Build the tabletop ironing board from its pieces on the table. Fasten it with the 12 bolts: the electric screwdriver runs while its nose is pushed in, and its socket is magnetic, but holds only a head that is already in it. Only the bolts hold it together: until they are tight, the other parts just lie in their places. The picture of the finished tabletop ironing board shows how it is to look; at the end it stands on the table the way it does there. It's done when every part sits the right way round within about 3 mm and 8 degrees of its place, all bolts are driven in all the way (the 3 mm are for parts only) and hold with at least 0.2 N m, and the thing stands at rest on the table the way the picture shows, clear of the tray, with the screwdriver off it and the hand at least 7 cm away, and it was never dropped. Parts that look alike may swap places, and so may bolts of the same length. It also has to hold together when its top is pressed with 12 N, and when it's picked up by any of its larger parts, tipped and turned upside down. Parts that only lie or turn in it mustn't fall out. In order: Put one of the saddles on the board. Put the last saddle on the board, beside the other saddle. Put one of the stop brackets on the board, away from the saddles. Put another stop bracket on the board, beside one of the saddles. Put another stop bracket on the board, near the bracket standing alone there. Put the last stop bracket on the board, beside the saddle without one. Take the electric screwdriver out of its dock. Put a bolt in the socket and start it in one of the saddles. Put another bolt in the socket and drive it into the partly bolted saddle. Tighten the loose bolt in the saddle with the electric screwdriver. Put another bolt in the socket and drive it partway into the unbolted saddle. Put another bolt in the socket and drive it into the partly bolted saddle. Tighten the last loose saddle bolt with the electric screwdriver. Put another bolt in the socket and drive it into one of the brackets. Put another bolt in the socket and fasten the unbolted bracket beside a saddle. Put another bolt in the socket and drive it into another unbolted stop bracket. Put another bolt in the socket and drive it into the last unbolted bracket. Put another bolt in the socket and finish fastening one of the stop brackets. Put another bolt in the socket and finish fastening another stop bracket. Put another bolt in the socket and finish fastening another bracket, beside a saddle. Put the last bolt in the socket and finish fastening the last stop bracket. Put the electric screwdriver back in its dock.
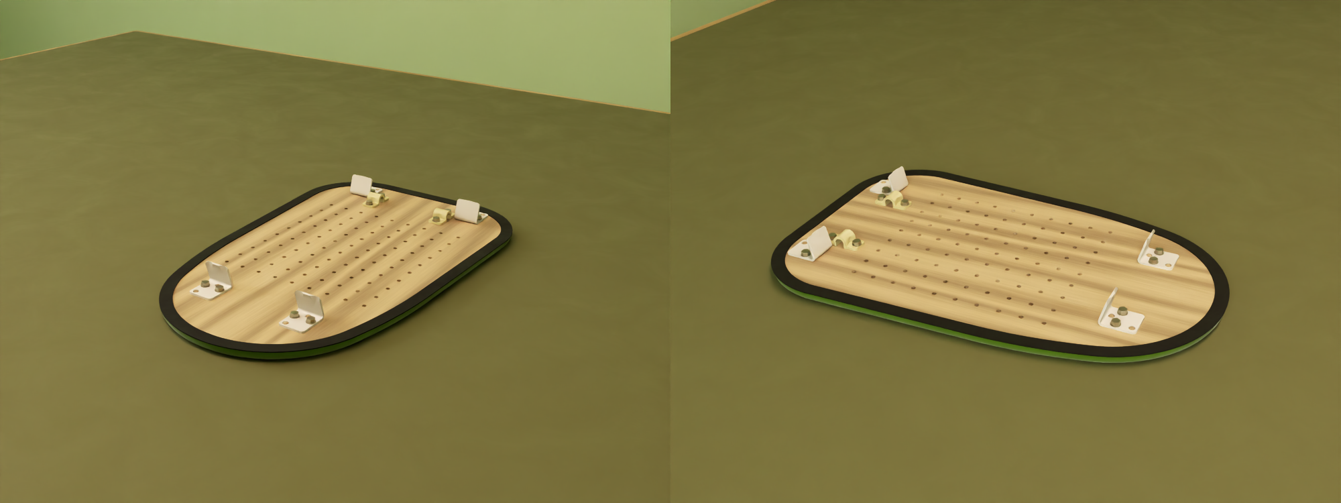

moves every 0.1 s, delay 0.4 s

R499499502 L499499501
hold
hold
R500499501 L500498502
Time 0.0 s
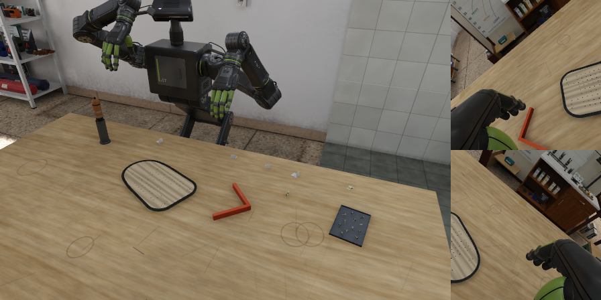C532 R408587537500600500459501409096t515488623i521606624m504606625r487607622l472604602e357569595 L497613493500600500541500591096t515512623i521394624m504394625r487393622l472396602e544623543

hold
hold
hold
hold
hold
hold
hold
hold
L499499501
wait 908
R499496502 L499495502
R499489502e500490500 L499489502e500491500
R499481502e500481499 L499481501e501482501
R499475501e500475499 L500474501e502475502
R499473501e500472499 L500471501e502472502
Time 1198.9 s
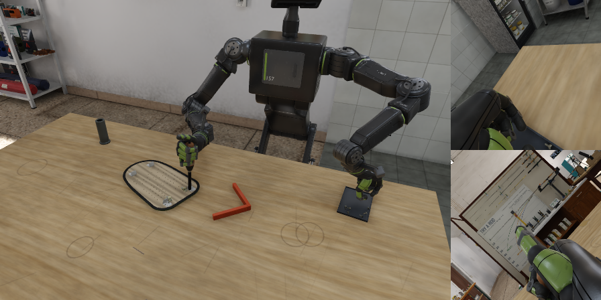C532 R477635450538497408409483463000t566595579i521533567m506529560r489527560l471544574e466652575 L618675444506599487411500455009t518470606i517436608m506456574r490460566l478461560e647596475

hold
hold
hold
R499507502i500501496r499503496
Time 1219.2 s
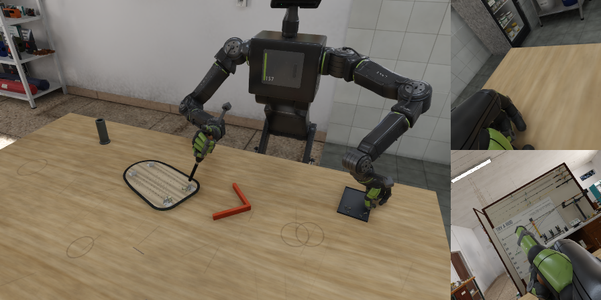C532 R491629449538511408419457461000t566595580i521532567m506529560r489527559l471544574e464649571 L625681441506599487410500455009t517470607i518436608m506456574r490460566l478461560e650598476

L486495506500468500500t501492497i502507497m500500497r500500497
L489496506500474500500i500505498m500500497r500500497l500500497
R500499502 L493496504500481500500t499504502i498496502m500501500r500500499l500500499
L496497502500489500500m500501503r500500502l500500502
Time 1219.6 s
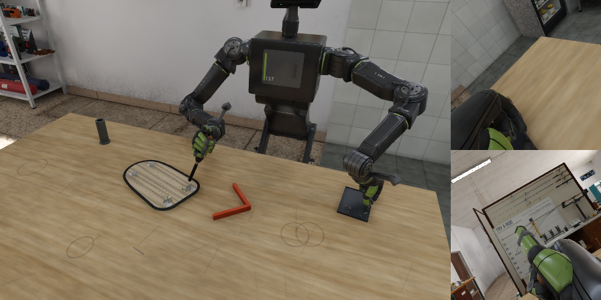C532 R491629449538511408419457461000t566595580i521532567m506529560r489527559l471544574e464649571 L620678442511599491435500424002t518465605i519441606m506456572r490460564l479461558e645600474

Lr500500502l500500504
Li500499501r500500502l500500502
Lt500500501m500499502r500500502l500500501
hold
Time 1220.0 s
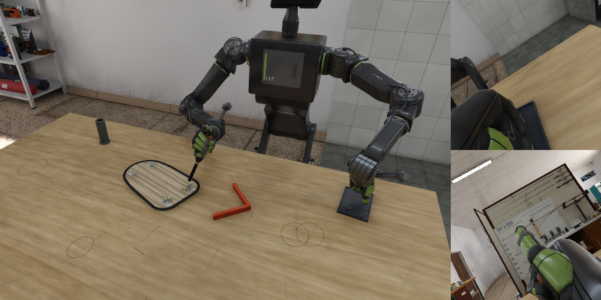C532 R491629449538511408419457461000t566595580i521532567m506529560r489527559l471544574e464649571 L616677444513599494460500408000t518465605i518441607m506457571r490460563l479461557e643602474

hold
hold
hold
hold
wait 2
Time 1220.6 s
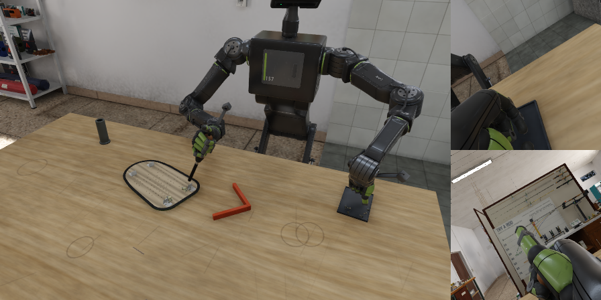C532 R491629449538511408419457461000t566595580i521532567m506529560r489527559l471544574e464649571 L616677444513599494460500408003t517466607i518440608m506456574r490460566l479461559e643602474

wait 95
L503499499500497500500t500504500i499497500
L509501495500492500500
L512505493500489500500t500504500i499496500
L509509494500491500500
L504509496
L501506499499499500500
L499503501
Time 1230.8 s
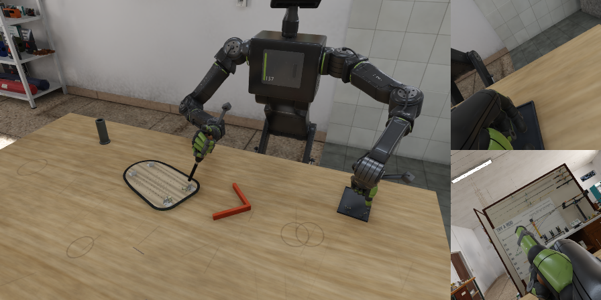C532 R491629449538511408419457461000t566595580i521532567m506529560r489527559l471544574e464649571 L619679442514599496470500405008t517470607i518437608m506456575r490460566l479461559e643603474

L497501502
L494500502
L493500501
L493500500
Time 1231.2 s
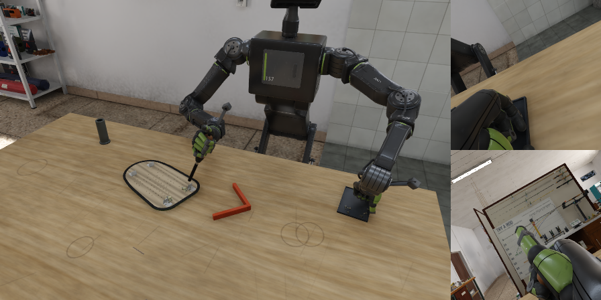C532 R491629449538511408419457461000t566595580i521532567m506529560r489527559l471544574e464649571 L620682440514599496474500404010t517471607i517435608m506456575r490460566l479461559e642605474

L493500501
L493500503
L494500505
L495500506
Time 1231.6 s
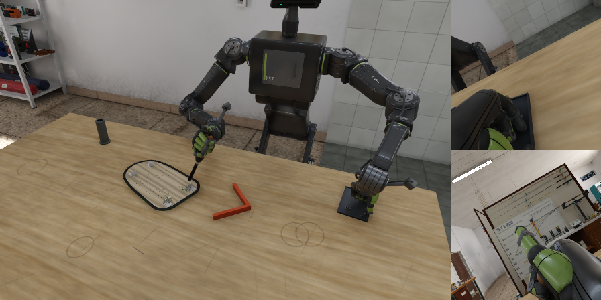C532 R491629449538511408419457461000t566595580i521532567m506529560r489527559l471544574e464649571 L618682440514599496473500404009t518470606i517435608m506456575r490460566l479461559e640605473

L495499506e498497499
L496499507
L497499508
L499496508
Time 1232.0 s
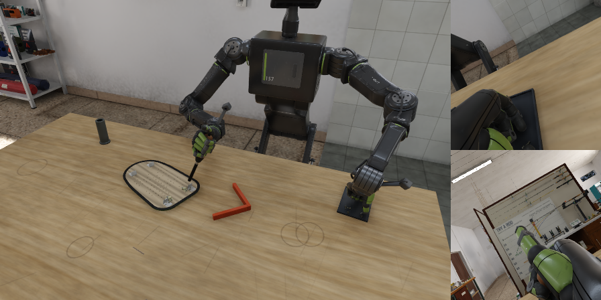C532 R491629449538511408419457461000t566595580i521532567m506529560r489527559l471544574e464649571 L615683442514599496473500404010t518471607i517435608m506456575r490460566l479461559e639606473

L500491505
L500487503499495500500t500499500i500501500
L499484502496485500500
L500483502493475500500t500498499i500502499
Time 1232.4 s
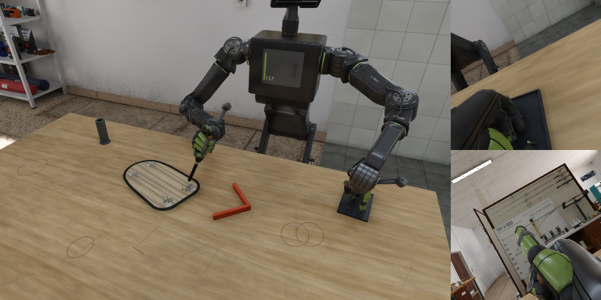C532 R491629449538511408419457461000t566595580i521532567m506529560r489527559l471544574e464649571 L614683444514599496473500404010t518471607i517435608m506456575r490460566l479461559e640604473

L500483502491467500500t500496498i500504498m500500498r500500499l500500499
L500485502491462500500t500494498i501506498m500500497r500500497l500500497
L500489501493460500500t501492497i501507497m500500497l501500497
L501493500494459500500t501495498i501505498m500500497r500500497
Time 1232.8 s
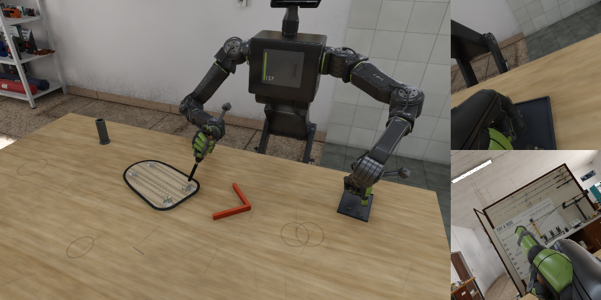C532 R491629449538511408419457461000t566595580i521532567m506529560r489527559l471544574e464649571 L614677445515599493494494400008t518470606i518436608m506456574r490460566l479461559e646601475

L501497500495459500500t500496499m500500497r500500497l501499498
L502498499496459500500t500501502i500499502m500500497l500500498
L502498498497459501500t499505503i499496503m500501504r500500502l500501503
L503498497498459502500m500500506r500501503l500501503
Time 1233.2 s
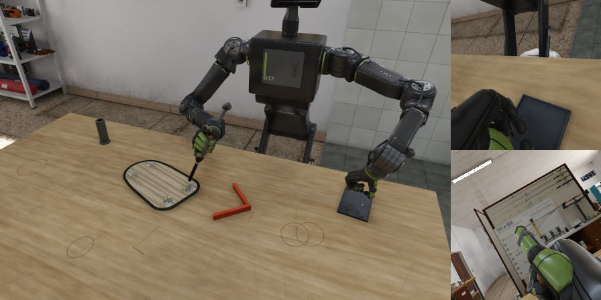C532 R491629449538511408419457461000t566595580i521532567m506529560r489527559l471544574e464649571 L614672445520598492549483415000t518462603i519443605m506456571r490460563l479461556e657599481

L503499497498459502500l500501503
L503499496499459503500r500500502l500500502
L504498496499459505500
L504497496499460506500
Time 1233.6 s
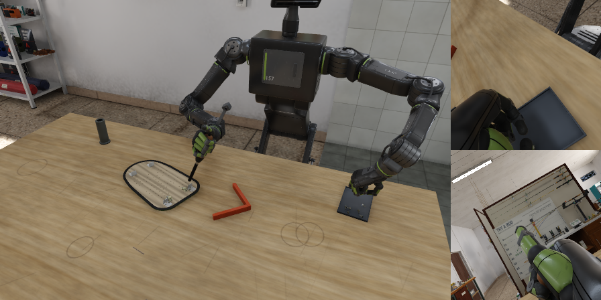C532 R491629449538511408419457461000t566595580i521532567m506529560r489527559l471544574e464649571 L615672444522598501589481460001t518465606i518441607m506457573r491460563l479461558e667599488

L505496495499460508500r499499501
L505497495500461510500
L505500496499464510500
L504507497499473508500
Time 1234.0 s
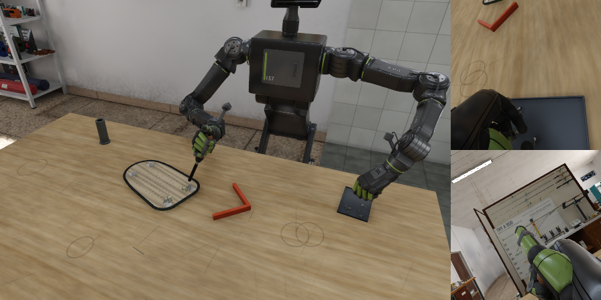C532 R491629449538511408419457461000t566595580i521532567m506529560r489527559l471544574e464649571 L617672442512599511597486519003t517466606i518440608m506457575r491460565l479461559e676597496

L502514499499486505500
L500515501
L500508501
hold
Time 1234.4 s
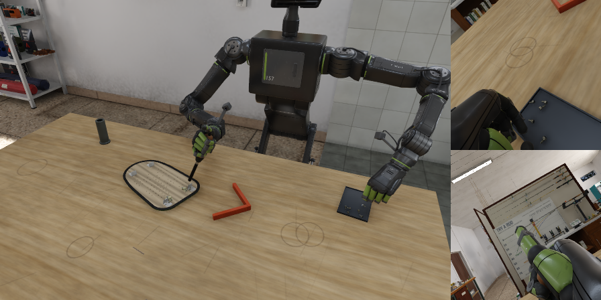C532 R491629449538511408419457461000t566595580i521532567m506529560r489527559l471544574e464649571 L618673439492599511577499564003t517466606i518440608m506457575r490460566l479461560e682596504

hold
L499498502500500500500
hold
hold
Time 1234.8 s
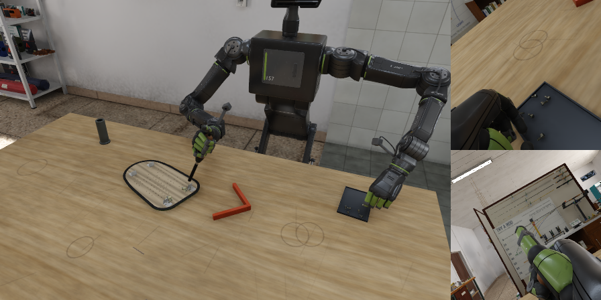C532 R491629449538511408419457461000t566595580i521532567m506529560r489527559l471544574e464649571 L618677439490599511574500567003t517466606i518440608m506457575r490460566l479461560e681597504

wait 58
Le500506501
hold
Le501507502
Re501497500
Le500507502
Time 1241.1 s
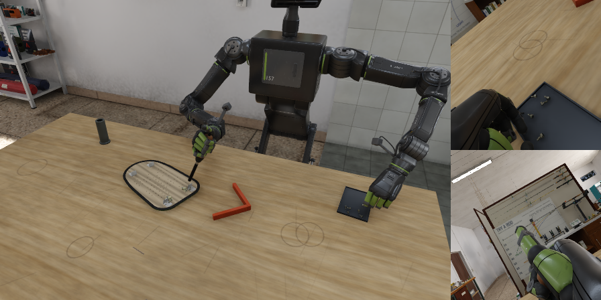C532 R491629449538511408419457461000t566595580i521532567m506529560r489527559l471544574e464650571 L618677439490599511574500567003t517466606i518440608m506457575r490460566l479461560e681598504

Re501497501
Le500512504
Re501495500 L499496499
Le500513504
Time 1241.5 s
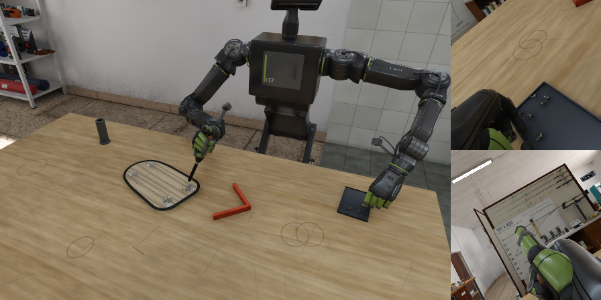C532 R491629449538511408419457461000t566595580i521532567m506529560r489527559l471544574e464650571 L618677439490599511574500567003t517466606i518440608m506457575r490460566l479461560e682599505

Le500512505
hold
Le500510504
Le500514504
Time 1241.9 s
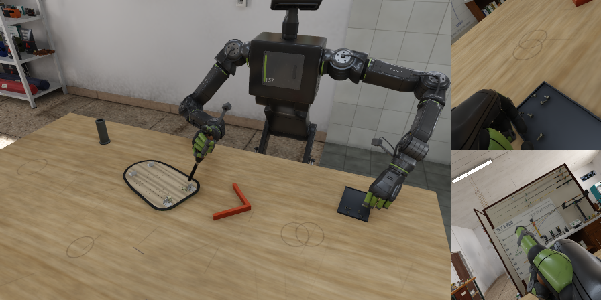C532 R491629449538511408419457461000t566595580i521532567m506529560r489527559l471544574e464650571 L618677439490599511574500567003t517466606i518440608m506457575r490460566l479461560e682602506

Le500515505
Le499515505
Le498517505
Le497520506
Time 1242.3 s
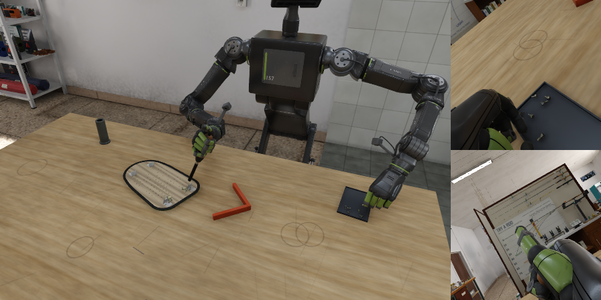C532 R491629449538511408419457461000t566595580i521532567m506529560r489527559l471544574e464650571 L618677439490599511574500567003t517466606i518440608m506457575r490460566l479461560e682607508

Le495524507
Le493527508
Le491529508
Le489531507
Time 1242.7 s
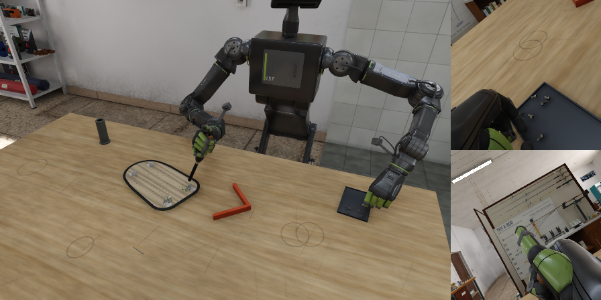C532 R491629449538511408419457461000t566595580i521532567m506529560r489527559l471544574e464650571 L618677439490599511574500567003t517466606i518440608m506457575r490460566l479461560e682614510

Le486532507
Le483533506
L498501503500493499500e484530510
L496505505500484499500
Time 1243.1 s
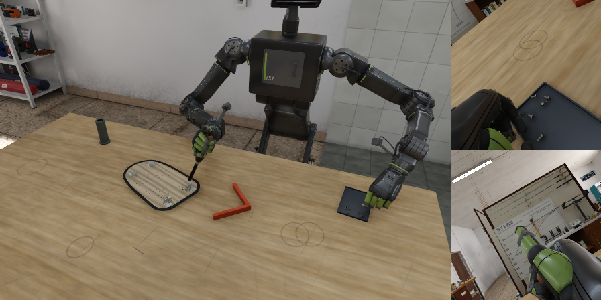C532 R491629449538511408419457461000t566595580i521532567m506529560r489527559l471544574e464650571 L618677439490599511574500567003t517466606i518440608m506457575r490460566l479461560e678627514

L495505505500481500500e479535519
L495504504499482500500e452557520
L496505504500485500500e445553516
L498504503e463529508
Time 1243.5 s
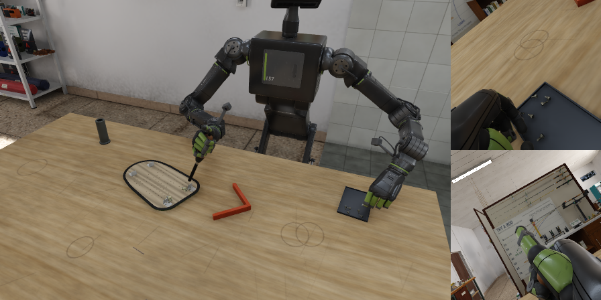C532 R491629449538511408419457461000t566595580i521532567m506529560r489527559l471544574e464650571 L618678440490599511569499573003t517466606i518440608m506457575r490460566l479461560e673638519

L499503502500498499500
L500504502e490507502
L500504502e489507501
L499503501e489506500
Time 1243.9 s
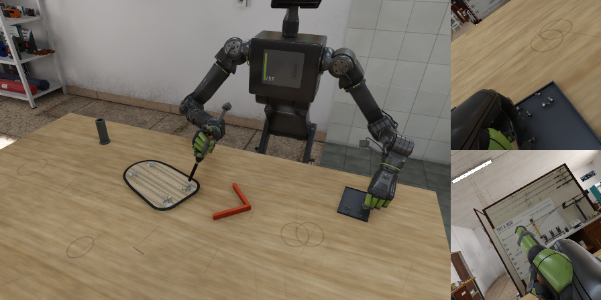C532 R491629449538511408419457461000t566595580i521532567m506529560r489527559l471544574e464650571 L616681441487599508549500587003t517466606i518440608m506457575r490460566l479461560e655657526

L498501500e490505499
L498501500e490505499
hold
L500501501
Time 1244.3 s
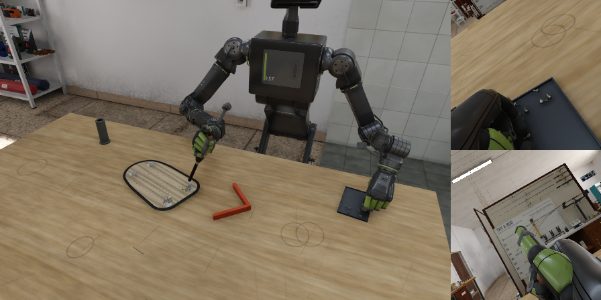C532 R491629449538511408419457461000t566595580i521532567m506529560r489527559l471544574e464650571 L616683442488599507549500587003t517466606i518440608m506457575r490460566l479461560e651660527

hold
Lt500501501i500499501
hold
hold
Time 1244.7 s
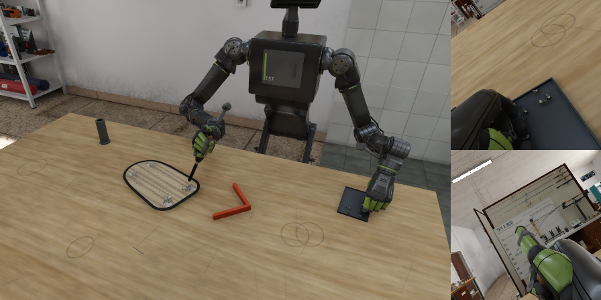C532 R491629449538511408419457461000t566595580i521532567m506529560r489527559l471544574e464650571 L616683441488599507549500587002t518466606i518440608m506456575r490460566l479461560e648661527

Lt500501502
Li499499502
Lt500500501i500500501
L500502501t500497499i500503499m500500498r500500499l500500499
L500503501t501495498i501504498m500500497r500500497l501500497
Lm500500497
Li500502499m500500497r500500497l501499497
Lt500499500m500500497r500500497l501499497
Li500501500m500500497
Lt500499500m500500497r500499497l500500498
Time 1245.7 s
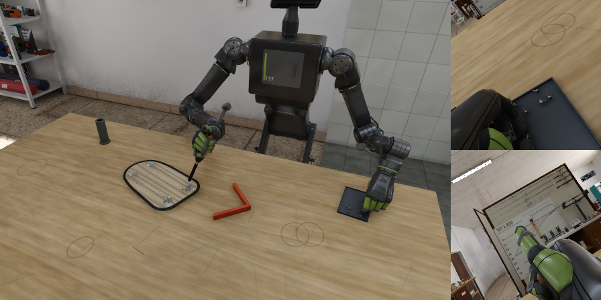C532 R491629449538511408419457461000t566595580i521532567m506529560r489527559l471544574e464650571 L616684441488599507549500587000t518462604i519444606m507456572r490460563l479461557e648661527

Li500502500m500500497l500500498
Lm500500497r500499497l500500498
Lt500499501i500501501m500500497l500499498
Lm500500497r500499498
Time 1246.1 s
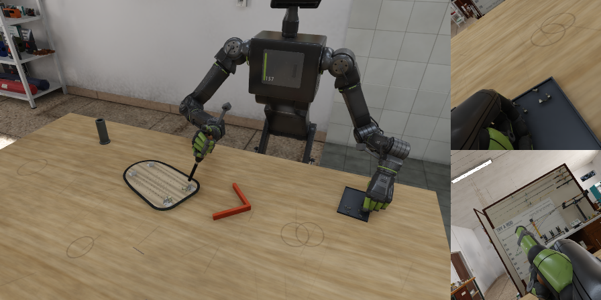C532 R491629449538511408419457461000t566595580i521532567m506529560r489527559l471544574e464650571 L616684441488599507549500587000t518460604i519445605m507456568r490460560l479460554e648661527

Lt500498500i500501500m500499498l500499499
Li500502500r500499499l500499499
L500501501m500499499r500499499
hold
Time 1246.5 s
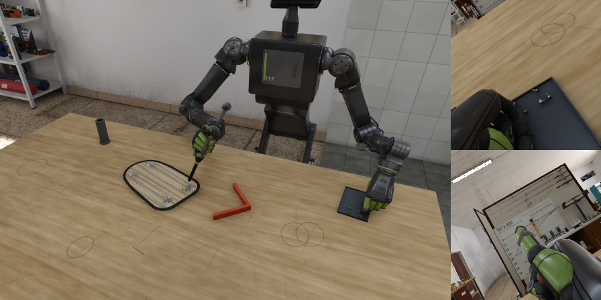C532 R491629449538511408419457461000t566595580i521532567m506529560r489527559l471544574e464650571 L616684441488599507549500587000t518460604i519446606m507456564r490459557l478459552e648661527

Lt500497499
hold
L500499501t500498500
L500497501m500500501r500500501l500500501
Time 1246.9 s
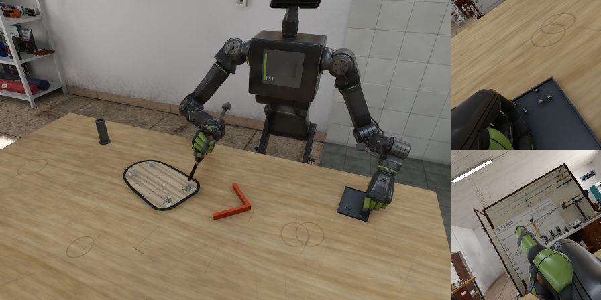C532 R491629449538511408419457461000t566595580i521532567m506529560r489527559l471544574e464650571 L616684441488599507549500587000t518460605i519446606m507455563r490457556l478458551e648661527

L500493502t500499500i500501500m500500502
L500488502r500500502l501501502
L500485501m500501502
L500485501m500501502r500501502
L500489501l500500501
hold
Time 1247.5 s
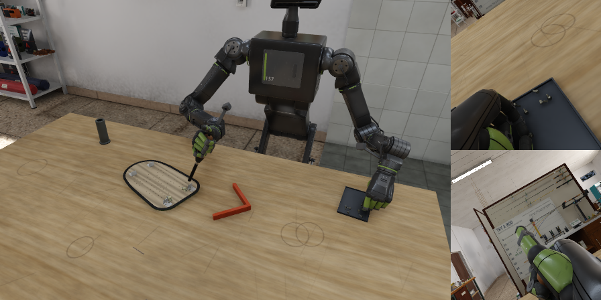C532 R491629449538511408419457461000t566595580i521532567m506529560r489527559l471544574e464650571 L616682441488599508549499587000t518460605i519446607m507455564r490458557l478458552e649661526

Lm500500501
hold
hold
hold
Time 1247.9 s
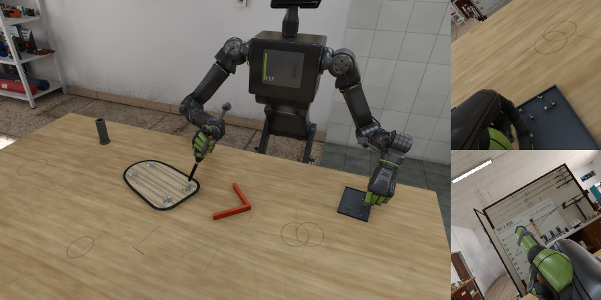C532 R491629449538511408419457461000t566595580i521532567m506529560r489527559l471544574e464650571 L616677441488599507549500587000t518460605i519446607m507456566r490458559l478459553e650660524

Li500502499
hold
hold
hold
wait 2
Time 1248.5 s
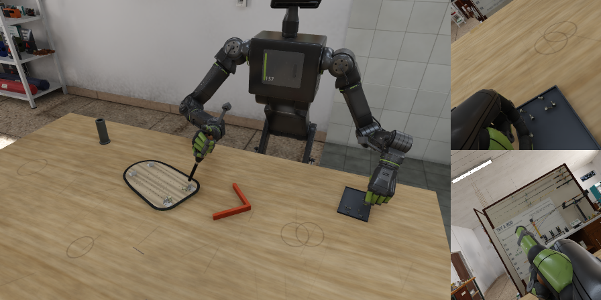C532 R491629449538511408419457461000t566595580i521532567m506529560r489527559l471544574e464650571 L616677441488599507549500587000t518460605i519446607m507456566r490459559l478459554e650660524

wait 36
R503495504500500500500 L496498502500504502500
R509490508498500499500 L490496504501510505500
R518485514496499498500 L483495506502517508500
R526480519494499497500 L475494509502524512500
R530477522493499497500 L470493510503529515500e491496480
R533475522493499496500 L468492511504532516500
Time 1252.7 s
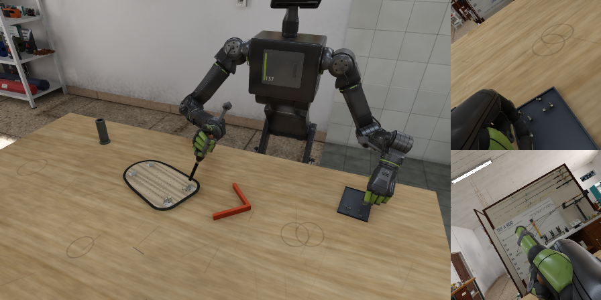C532 R493627450538509408418457462000t566595580i521532567m506529560r489527559l471544574e465650571 L614677442485598509555501584000t518460605i519446607m507456566r490459559l478459554e650660524

R532474523493498495500 L466491513505534517500
R530474525492498495500 L466490516506535517500
R529474526491499494500 L465488519508534516500e493483467
R529472525491499493500 L464486522510533515500e498477466
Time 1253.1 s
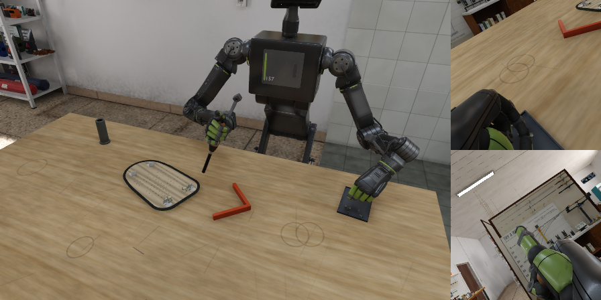C532 R506618458540498408417457465000t566595580i521532567m506529560r489527559l471544574e470654572 L601674447472593523583511555000t518460605i519446607m507456566r490459559l478459554e646658516

R531471525492499492500 L465485525511529513500e495479470
R532472526492499492500 L464485527511524511500e490486477
R531472527491499491500 L463485530511520508500e489491483
R530471527491499490500 L461485533510516506500e488494487
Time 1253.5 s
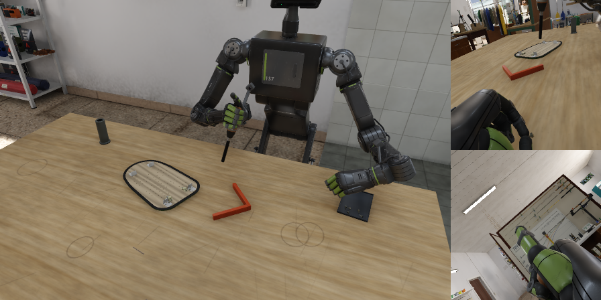C532 R519606468541483410414461468000t566595580i521532567m506529560r489527559l471544574e479660571 L586669456470581550595529511000t518460605i519446607m507456566r490458559l478459554e642651502

R528471527492498489500 L461485533510514504500e486496490
R525472525492498490500 L461485532510512503500
R520478521494499492500 L463485532512511503500
R514485515495499494500 L464485532514511502500e475503496
